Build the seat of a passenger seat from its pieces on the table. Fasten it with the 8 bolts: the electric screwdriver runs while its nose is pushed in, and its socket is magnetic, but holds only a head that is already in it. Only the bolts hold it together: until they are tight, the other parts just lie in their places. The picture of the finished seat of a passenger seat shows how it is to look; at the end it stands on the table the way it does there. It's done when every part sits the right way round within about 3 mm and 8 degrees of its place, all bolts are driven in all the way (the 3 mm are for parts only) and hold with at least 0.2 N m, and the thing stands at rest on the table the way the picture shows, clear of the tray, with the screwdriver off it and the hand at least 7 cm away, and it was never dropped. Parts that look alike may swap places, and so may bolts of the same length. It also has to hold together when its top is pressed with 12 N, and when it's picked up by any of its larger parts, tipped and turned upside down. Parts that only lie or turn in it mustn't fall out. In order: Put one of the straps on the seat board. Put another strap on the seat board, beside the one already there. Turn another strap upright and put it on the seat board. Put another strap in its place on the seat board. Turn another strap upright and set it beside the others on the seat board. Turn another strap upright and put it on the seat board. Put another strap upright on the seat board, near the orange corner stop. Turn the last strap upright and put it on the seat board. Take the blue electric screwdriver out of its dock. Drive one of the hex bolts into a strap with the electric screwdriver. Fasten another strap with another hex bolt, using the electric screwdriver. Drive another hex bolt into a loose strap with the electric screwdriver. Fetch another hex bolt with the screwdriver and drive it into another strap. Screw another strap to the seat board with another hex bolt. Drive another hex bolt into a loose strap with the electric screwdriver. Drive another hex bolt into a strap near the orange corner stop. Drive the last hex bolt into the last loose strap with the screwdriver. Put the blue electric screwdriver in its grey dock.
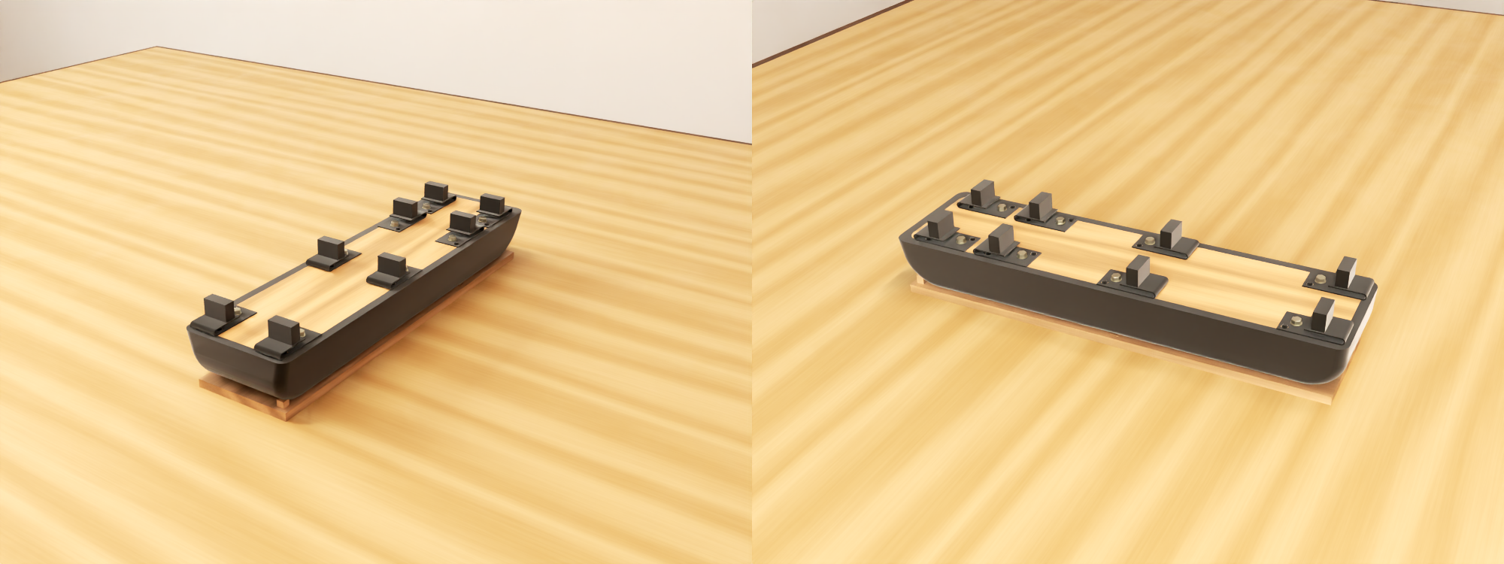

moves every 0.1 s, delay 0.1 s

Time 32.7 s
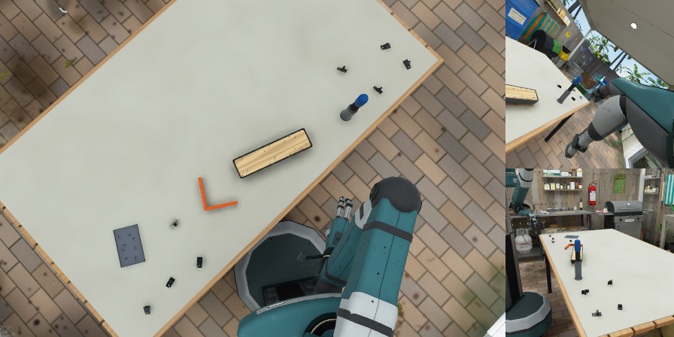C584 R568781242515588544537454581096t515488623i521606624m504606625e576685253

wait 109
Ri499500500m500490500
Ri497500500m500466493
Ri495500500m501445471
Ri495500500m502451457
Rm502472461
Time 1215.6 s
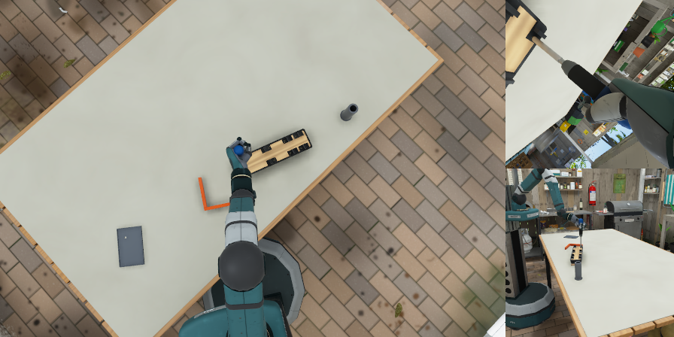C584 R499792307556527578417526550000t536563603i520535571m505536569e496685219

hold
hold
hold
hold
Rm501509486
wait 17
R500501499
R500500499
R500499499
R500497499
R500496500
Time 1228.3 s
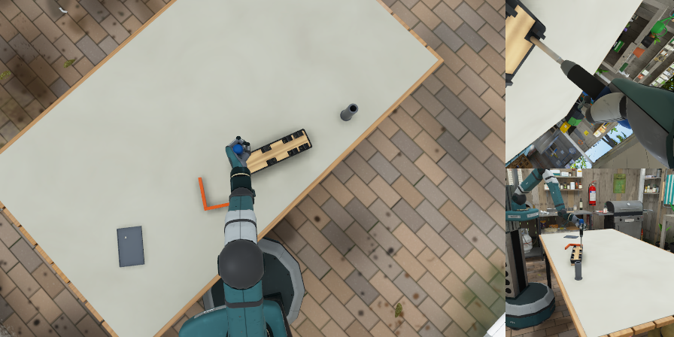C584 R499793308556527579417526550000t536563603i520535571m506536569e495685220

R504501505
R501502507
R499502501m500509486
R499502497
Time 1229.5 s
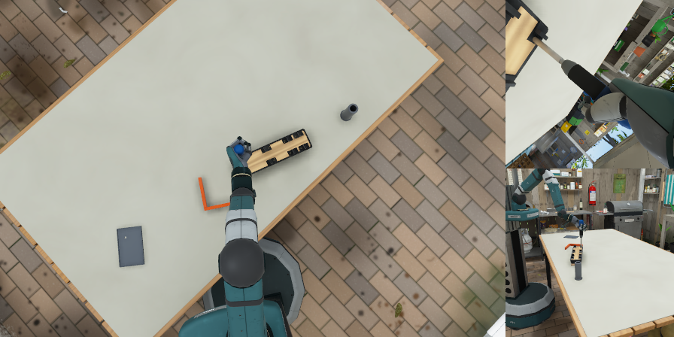C584 R499794308556528578417526550000t536563603i520535571m505536569e496686221

R502507500
Rm501509486
hold
hold
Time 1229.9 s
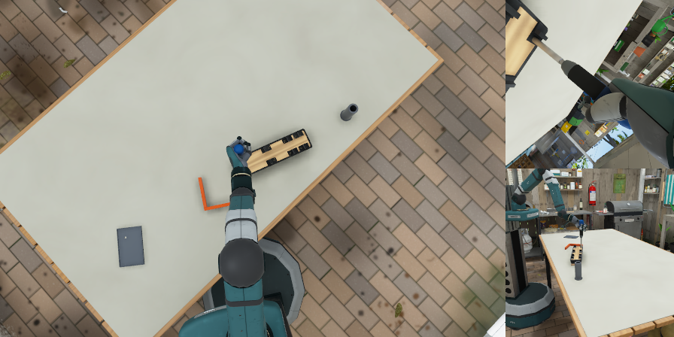C584 R499794308556528578417526550000t536563603i520535571m505536568e496687221

hold
hold
hold
hold
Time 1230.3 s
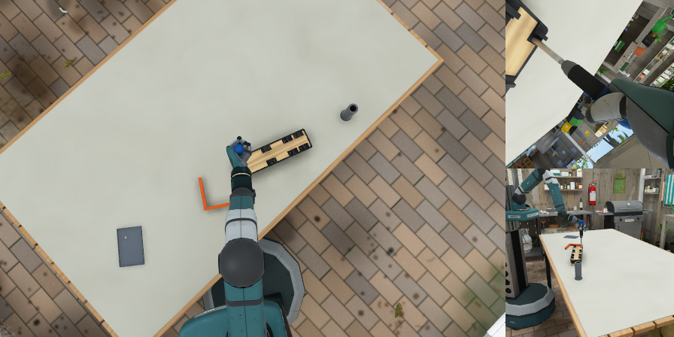C584 R499794308556528578417526550000t536563603i520535571m505536568e496687221

hold
hold
hold
R502506499
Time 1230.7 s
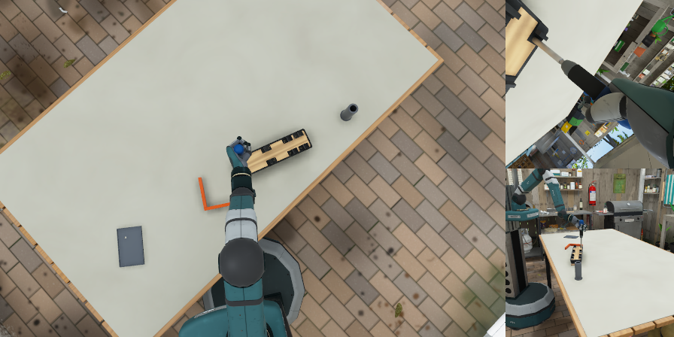C584 R499794308556528578417526550000t536563603i520535571m505536569e496687221

hold
Rm502509486
hold
hold
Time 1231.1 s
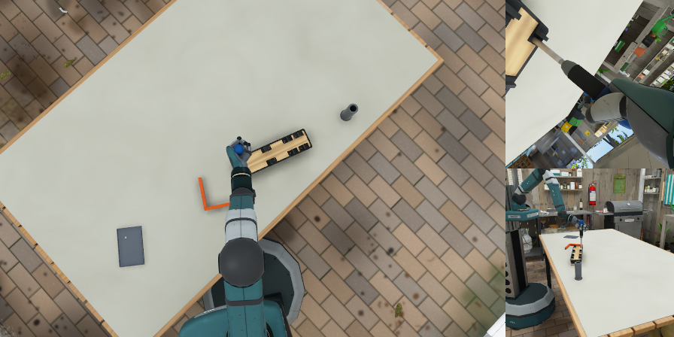C584 R499795308556528578417526550000t536563603i520535571m505536568e495687221

hold
hold
Rm501509486
R504506500
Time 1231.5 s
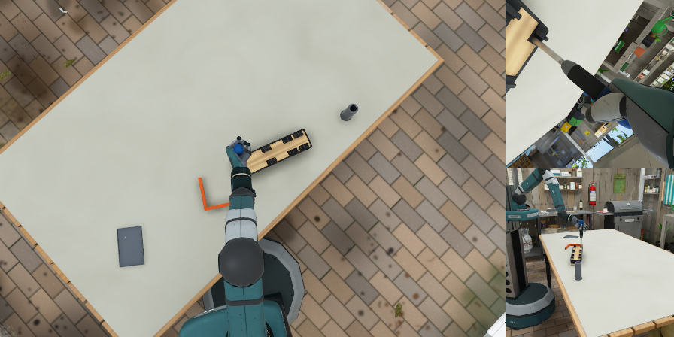C584 R499795308556528578417526550000t536563603i520535571m506537569e495687221

hold
hold
hold
hold
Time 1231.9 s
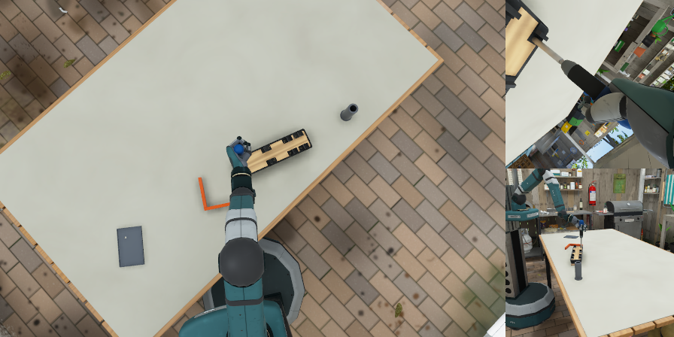C584 R499795308556528578417526550000t536563603i520535571m506537569e495687221

hold
hold
hold
Ri502511488m500509486
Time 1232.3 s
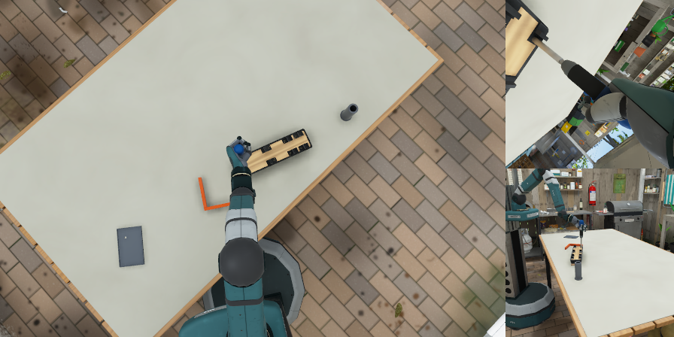C584 R499795308556528578417526550000t536563603i520535571m506537569e496687221

hold
hold
hold
hold
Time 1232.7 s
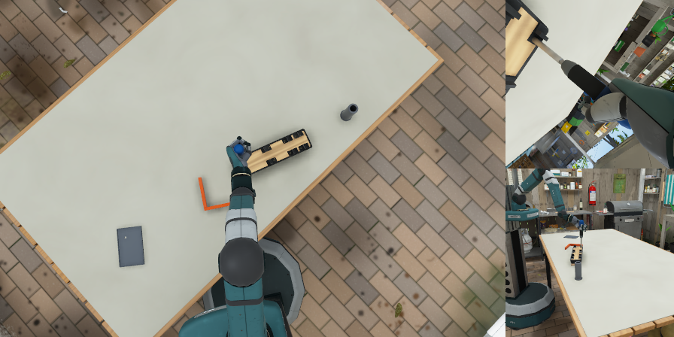C584 R499795308556528578417526550000t536563603i520535571m505537569e496687221

hold
R502504499
R502503498m501509486
R502501498
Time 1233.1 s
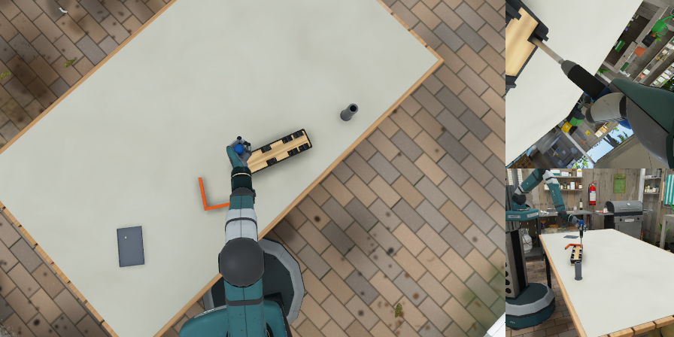C584 R499795308556529578417526550000t536563603i520535571m505537569e496687221

R503499498501501501500
R506499498500502503500i502510487
R509501500499504505500
R514504502497506507500
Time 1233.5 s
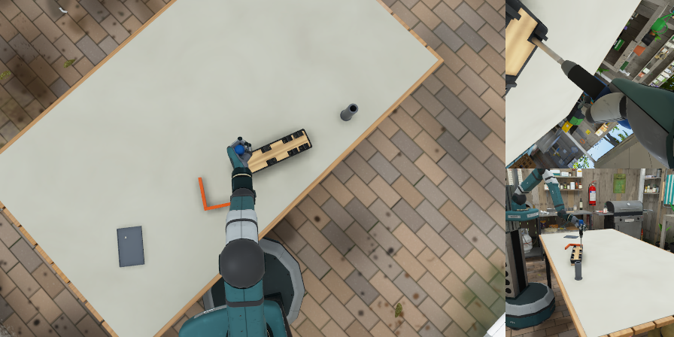C584 R500794307557529577418524551000t536563603i520535571m505537569e496686220

R517505504495508509500
R518506504494508511500
R518507504494509511500
R518508504493509510500
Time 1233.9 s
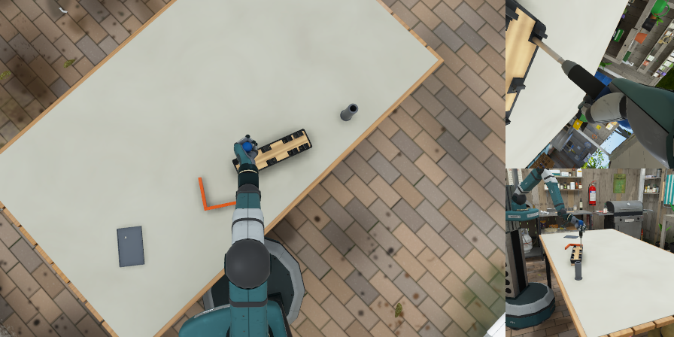C584 R507796308560541569421518558000t536563603i520535571m505537569e499686220

R517509504493509510500
R516509503493509510500
R513507503493508509500
R509502502496505506500
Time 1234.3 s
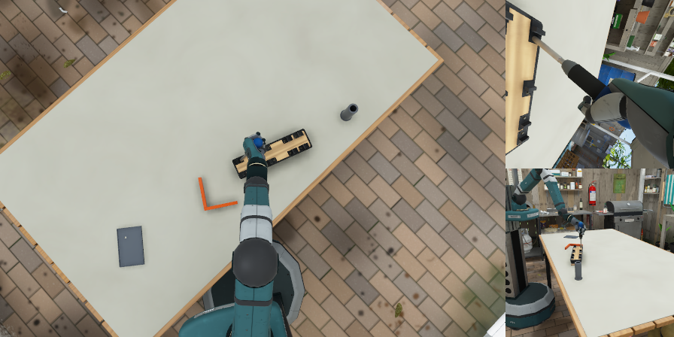C584 R515800310561556556427513567000t536563603i520535571m505537569e503686221

R503495501i501510487
R497487499501499500500
R493483498502497498500
R493485499502497498500
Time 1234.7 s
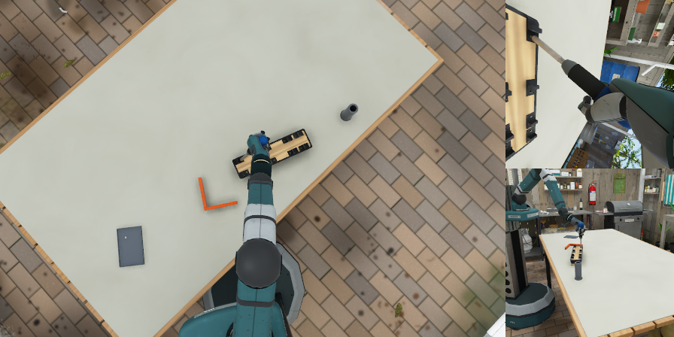C584 R517799310561560552429512569000t536563603i520535571m506537569e504685220

R495490499501498498500m501508485
R497495499
hold
R499499500
